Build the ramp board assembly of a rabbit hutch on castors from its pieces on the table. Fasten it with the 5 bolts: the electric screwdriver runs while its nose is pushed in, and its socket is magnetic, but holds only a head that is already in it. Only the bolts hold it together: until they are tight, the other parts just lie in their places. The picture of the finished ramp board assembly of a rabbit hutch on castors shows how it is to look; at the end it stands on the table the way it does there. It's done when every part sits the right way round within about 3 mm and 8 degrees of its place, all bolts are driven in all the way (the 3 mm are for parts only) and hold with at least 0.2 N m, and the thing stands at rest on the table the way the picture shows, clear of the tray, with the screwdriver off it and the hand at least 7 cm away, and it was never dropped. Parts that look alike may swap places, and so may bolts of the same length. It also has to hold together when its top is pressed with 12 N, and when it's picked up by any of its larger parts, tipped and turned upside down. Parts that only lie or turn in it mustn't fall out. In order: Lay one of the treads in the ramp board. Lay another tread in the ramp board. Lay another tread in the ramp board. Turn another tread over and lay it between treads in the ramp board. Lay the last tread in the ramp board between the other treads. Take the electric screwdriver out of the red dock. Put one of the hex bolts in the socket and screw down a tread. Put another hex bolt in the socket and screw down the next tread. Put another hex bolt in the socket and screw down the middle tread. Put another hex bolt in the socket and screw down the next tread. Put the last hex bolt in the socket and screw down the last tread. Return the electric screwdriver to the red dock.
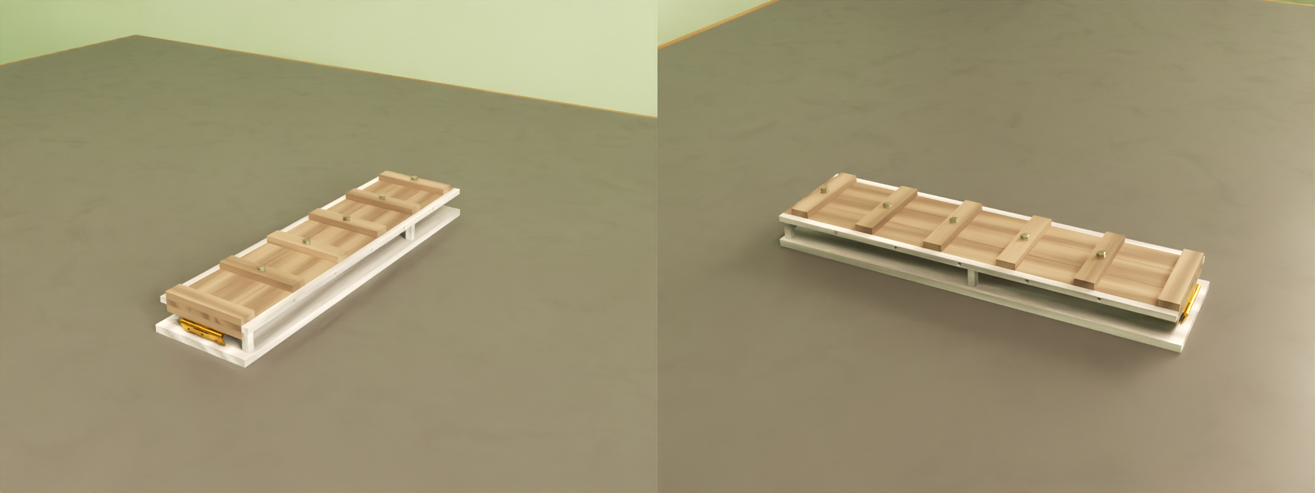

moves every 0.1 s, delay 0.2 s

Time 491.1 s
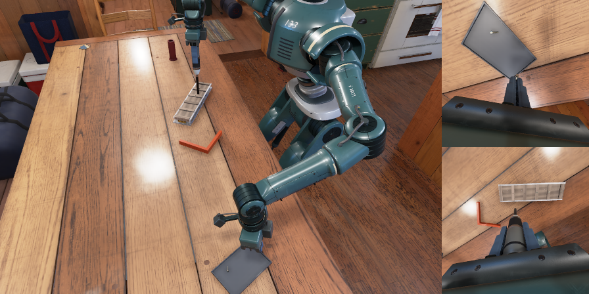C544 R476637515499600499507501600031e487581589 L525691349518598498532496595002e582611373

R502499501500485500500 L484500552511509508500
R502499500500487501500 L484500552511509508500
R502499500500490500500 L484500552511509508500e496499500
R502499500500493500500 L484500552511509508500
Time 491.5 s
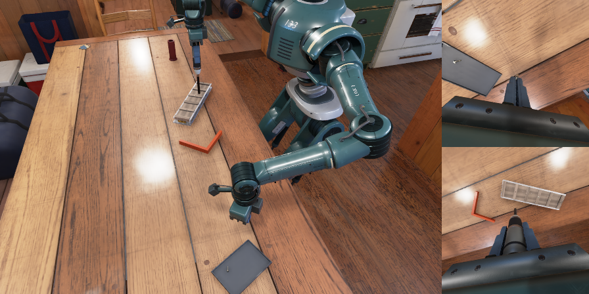C544 R477637515500600499483501598031e487582589 L517690372508599511545487588002e584611373

R501499500500496500500 L484500553511509508500
R500500500500498500500 L485500553511509508500
L484499552511509508500
L484499552511509507500
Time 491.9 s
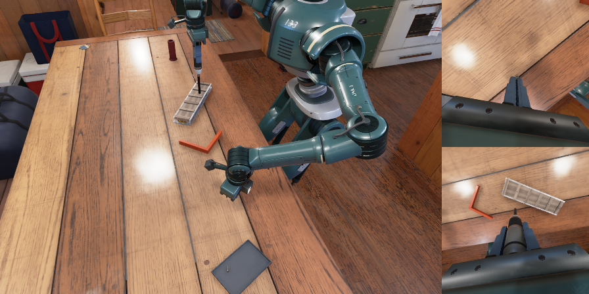C544 R478637515500600499471501596031e487582590 L510690395499596526559479578002e582612373

L484499553511509508500e482507502
L484499552511509508500
L483498553511509508500
R500498500500499500500 L484498553511509508500
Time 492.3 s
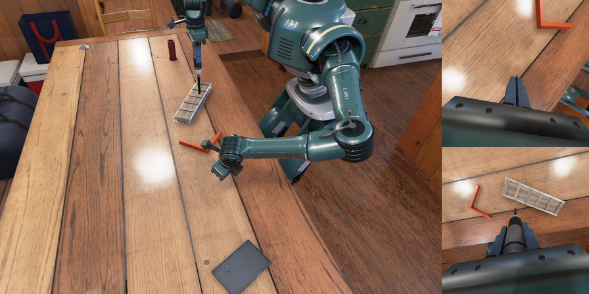C544 R477638515500600499471501596031e487583590 L503690418493590542571475566002e576615374

L485498552510509508500
L485499553511509508500
L485499552511509508500
L486499551511508508500e475516514
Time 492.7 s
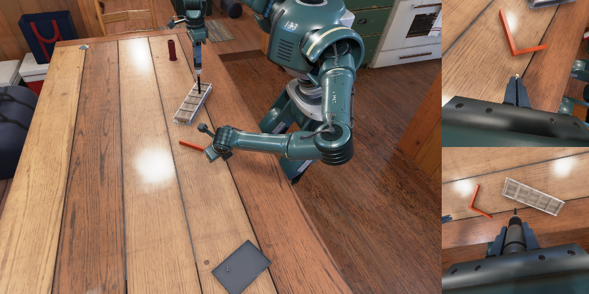C544 R478637515500600499470501595031e487583590 L496689441489582557583475551002e566621377

L486498552510508508500
L486498551510509508500
L486498551511509508500
L486497551511509508500
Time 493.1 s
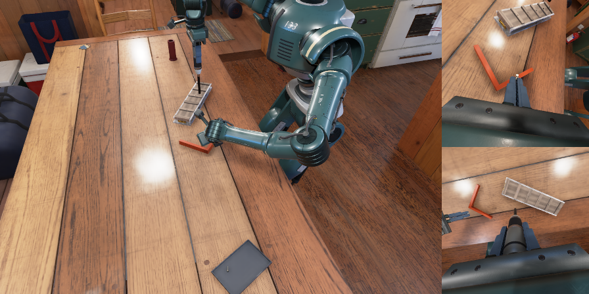C544 R477637515500600499470501595031e487583590 L489688464489570570591479535002e554628383

L486497550510508508500
L485497550510508508500
L486498550511509508500
L487498549511509508500
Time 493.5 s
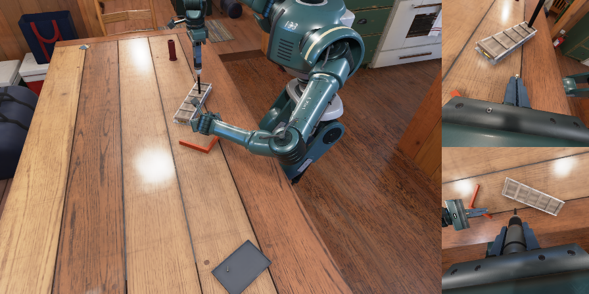C544 R478637515500600499470501595031e487583590 L483687486492557582597486519002e544639394

L488498546510508508500
R500501500 L489498538508506506500
R501506500 L493499525505504504500
R501510500 L497499513
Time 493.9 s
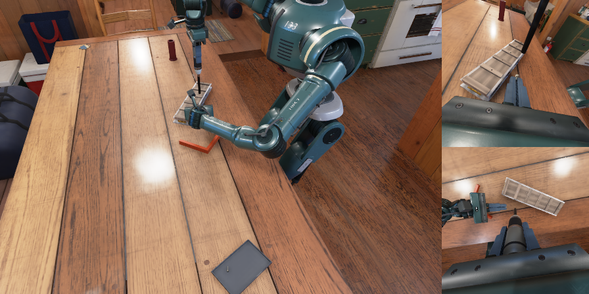C544 R477637515500600499470501595031e487583590 L477686507498543590600495504002e535649410

R500510500 L499499504501500501500
R500507500
L500500500
hold
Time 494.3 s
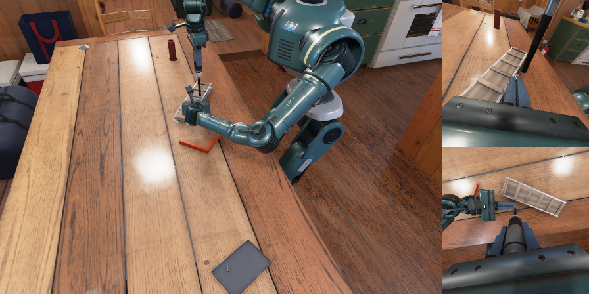C544 R478641515500600499470501595031e486585590 L475686515500538592600499500002e533652417

hold
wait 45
R499499500
R497500499
R496501498
